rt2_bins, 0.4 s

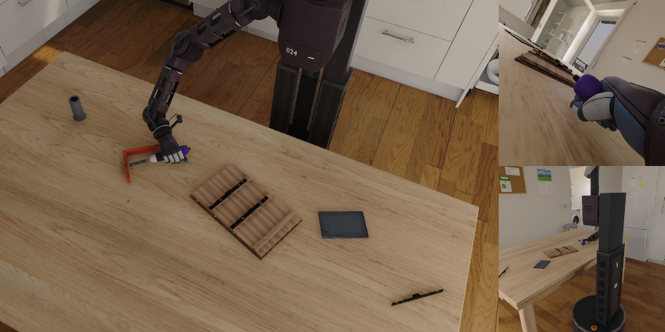R 408 -273 2, 23 53 -82, 59 59 55, 0, tips 30 51 88, 16 29 64, 5 27 62, -7 24 58, -18 24 54. Base. Camera 1189 276 1208, -58 -22 -79, -43 90 6

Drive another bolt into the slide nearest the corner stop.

0 129 127 127 128 128 128 255 128 128 128 128 128 128 128 128 128 128 128 128 128 128 128 128 128 128
